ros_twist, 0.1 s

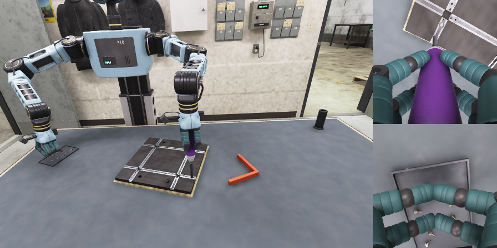R 433 -293 27, 10 -6 -99, -48 -88 0, 0, tips 19 -6 108, 19 5 107, -19 5 108, -19 -5 108. L 595 368 170, -1 0 -100, -98 -19 1, 10, tips 19 13 129, 19 -13 129, -19 -10 129, -19 12 129. Base. Camera 1162 385 548, -89 -4 -46, -2 100 -5

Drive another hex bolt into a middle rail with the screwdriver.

right_twist: {linear: {x: 0.000, y: 0.000, z: 0.000}, angular: {x: 0.00, y: 0.00, z: 0.00}}
right_gripper: {position: 0.000}
right_thumb: {thumb_x: 0.000, thumb_y: 0.000, thumb_z: 0.000}
right_index: {index_x: 0.000, index_y: 0.000, index_z: 0.000}
right_middle: {middle_x: 0.000, middle_y: 0.000, middle_z: 0.000}
right_ring: {ring_x: 0.000, ring_y: 0.000, ring_z: 0.000}
left_twist: {linear: {x: -0.005, y: 0.006, z: 0.075}, angular: {x: 0.00, y: 0.00, z: 0.00}}
left_gripper: {position: 0.000}
left_thumb: {thumb_x: 0.000, thumb_y: 0.000, thumb_z: 0.000}
left_index: {index_x: 0.000, index_y: 0.000, index_z: 0.000}
left_middle: {middle_x: 0.000, middle_y: 0.000, middle_z: 0.000}
left_ring: {ring_x: 0.000, ring_y: 0.000, ring_z: 0.000}
cmd_vel: {linear: {x: 0.000, y: 0.000}, angular: {z: 0.00}}
